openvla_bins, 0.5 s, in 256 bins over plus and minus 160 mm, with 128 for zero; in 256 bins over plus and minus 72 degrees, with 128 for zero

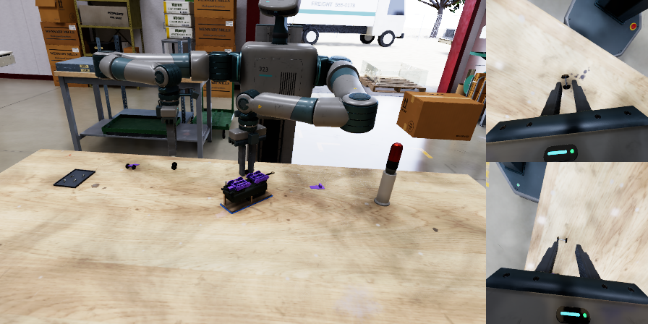R -251 -46 1090, -3 90 43, 12 43 -89, 44. L 12 33 1110, -3 90 43, 83 -22 51, 27. Base. Camera 527, 4 -90 -44

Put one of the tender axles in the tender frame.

128 128 128 128 128 128 88 123 107 127 128 120 124 87 128 128 128
